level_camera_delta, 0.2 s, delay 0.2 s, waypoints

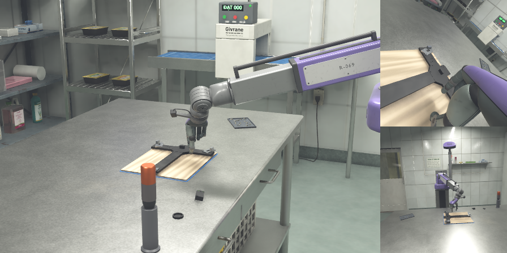R -2 593 1755, -5 100 0, -8 0 100, 23, tips 15 17 122, 16 74 123, 6 36 87, -9 32 78, -18 32 71. Base. Camera 652, 0 28 96, 100 1 0

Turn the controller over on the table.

R517500444500466499477t502522495i503474495m501499496r500499496l501499497 B500500500
